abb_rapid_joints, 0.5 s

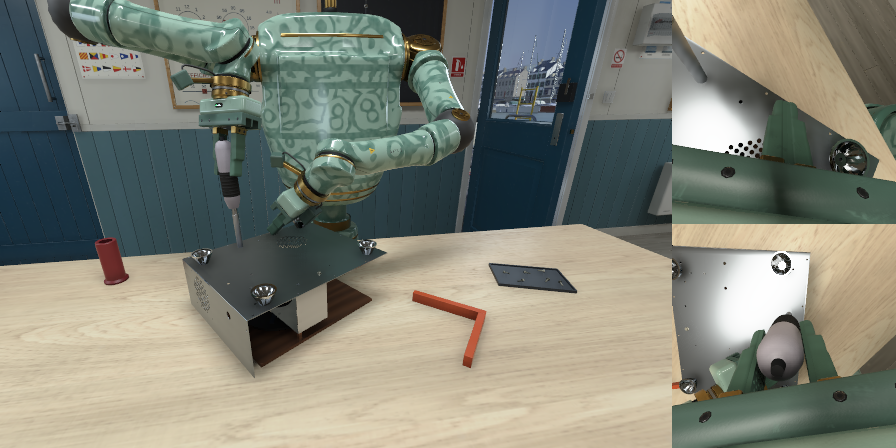R joints 111 54 -112 134 -134 99 -90, 388 -236 260, 22 -12 -97, -63 -78 -4, 31. L joints 62 2 -85 76 115 -69 137, 338 -166 121, -39 -59 -71, -83 55 0, 0. Torso joints 361. Base. Camera 980 -120 364, -93 13 -35, 14 99 -1
T_ROB_R: MoveAbsJ [111.3,54.2,-111.8,134.3,-134.1,98.5,-89.9], vmax, fine, tool0;
T_ROB_R: g_MoveTo 30.9;
T_ROB_L: MoveAbsJ [62.2,2.3,-85.4,76.5,114.6,-68.8,136.7], vmax, fine, tool0;
T_ROB_L: g_MoveTo 0.0;
Set_torso [361.3];
Set_base [0.0,0.0,0.0];

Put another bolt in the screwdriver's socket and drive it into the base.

T_ROB_R: MoveAbsJ [111.5,54.0,-111.9,134.3,-134.2,98.8,-89.9], vmax, fine, tool0;
T_ROB_R: g_MoveTo 20.8;
T_ROB_L: MoveAbsJ [61.6,2.1,-85.5,75.6,114.4,-68.7,135.9], vmax, fine, tool0;
